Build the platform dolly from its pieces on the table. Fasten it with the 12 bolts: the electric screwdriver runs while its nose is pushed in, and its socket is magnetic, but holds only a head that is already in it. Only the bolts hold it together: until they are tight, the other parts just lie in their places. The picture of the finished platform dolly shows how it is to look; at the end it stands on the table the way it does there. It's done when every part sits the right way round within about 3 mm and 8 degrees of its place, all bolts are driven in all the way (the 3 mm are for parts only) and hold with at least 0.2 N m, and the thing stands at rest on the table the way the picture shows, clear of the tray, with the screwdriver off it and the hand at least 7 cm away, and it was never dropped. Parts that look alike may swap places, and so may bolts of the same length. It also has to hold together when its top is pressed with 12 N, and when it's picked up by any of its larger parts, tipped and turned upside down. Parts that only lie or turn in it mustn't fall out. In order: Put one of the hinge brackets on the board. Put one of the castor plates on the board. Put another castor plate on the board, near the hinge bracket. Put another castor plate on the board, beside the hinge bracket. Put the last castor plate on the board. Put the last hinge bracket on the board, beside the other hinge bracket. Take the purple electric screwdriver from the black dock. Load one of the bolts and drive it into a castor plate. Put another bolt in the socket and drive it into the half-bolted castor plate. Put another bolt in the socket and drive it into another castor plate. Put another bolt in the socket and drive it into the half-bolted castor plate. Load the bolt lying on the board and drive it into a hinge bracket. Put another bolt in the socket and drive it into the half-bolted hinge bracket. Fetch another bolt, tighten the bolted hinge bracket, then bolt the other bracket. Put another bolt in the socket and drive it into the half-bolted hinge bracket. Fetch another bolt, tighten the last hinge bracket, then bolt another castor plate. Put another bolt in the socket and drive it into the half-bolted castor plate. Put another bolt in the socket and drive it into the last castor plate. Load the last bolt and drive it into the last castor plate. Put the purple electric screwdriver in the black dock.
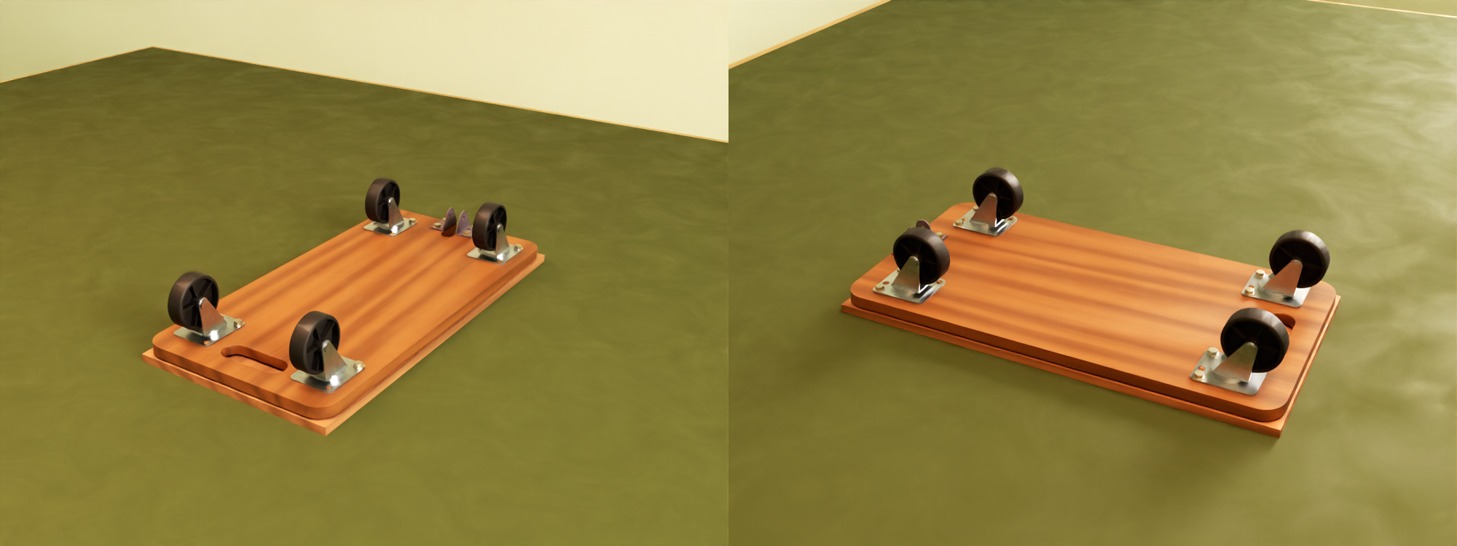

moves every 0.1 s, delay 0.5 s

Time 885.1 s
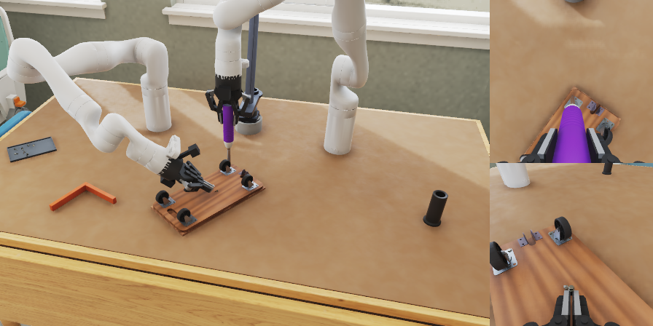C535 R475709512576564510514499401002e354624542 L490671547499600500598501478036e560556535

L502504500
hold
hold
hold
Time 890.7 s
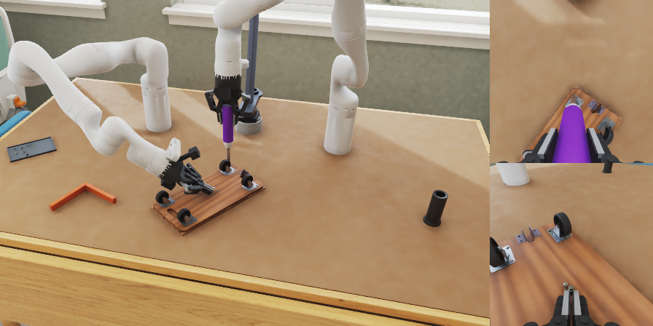C535 R476711512577563510514499401002e354626541 L490671547498600499598502478036e560556536

hold
hold
L503506500
hold
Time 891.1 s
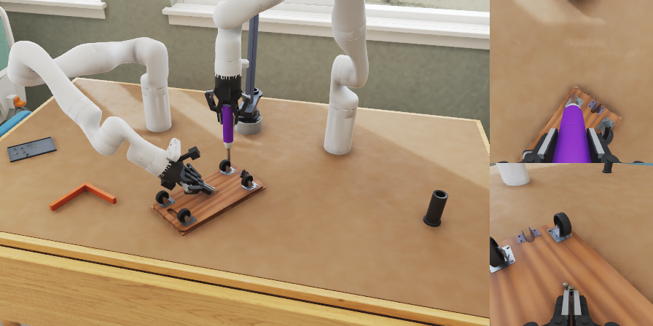C535 R476711512577563510514499401002e354626541 L490671547498600499598502478036e560556536

hold
hold
hold
hold
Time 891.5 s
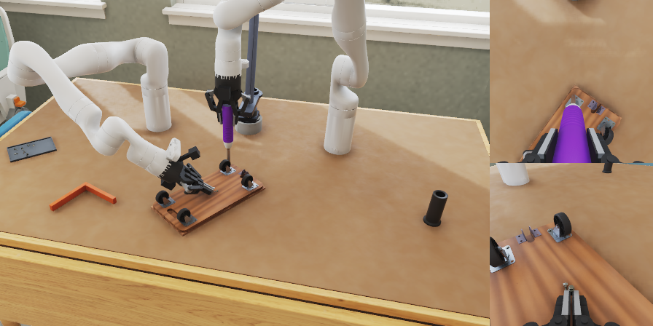C535 R476711512577563510514499401002e354626541 L490671547498600499598502478036e560556536

hold
hold
hold
hold
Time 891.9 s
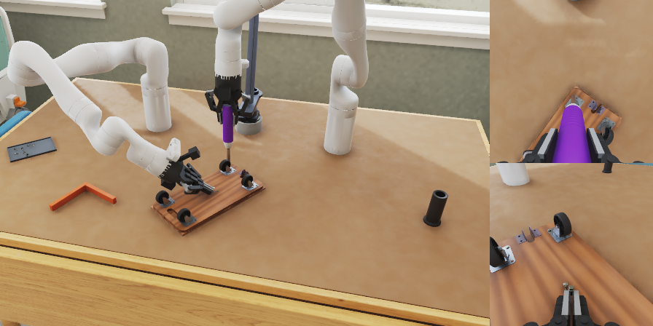C535 R476711512577563510514499401002e354626541 L490671547498600499598502478036e560556536

L502506501
hold
hold
hold
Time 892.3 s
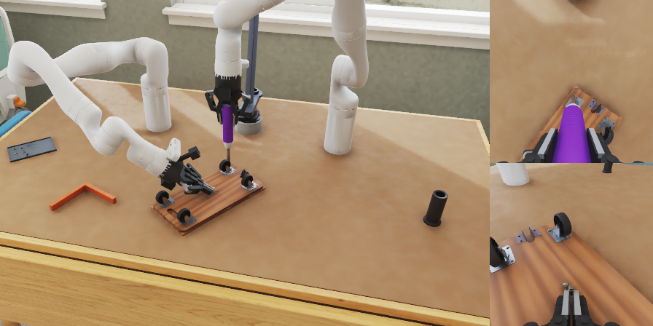C535 R476711512577563510514499401002e354626541 L490671547498600500598502478036e560556536

hold
hold
hold
hold
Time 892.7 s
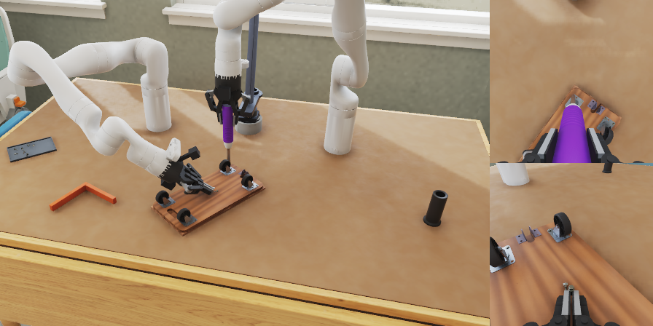C535 R476711512577563510514499401002e354626541 L490671547498600499598502478036e560556536

hold
hold
hold
hold
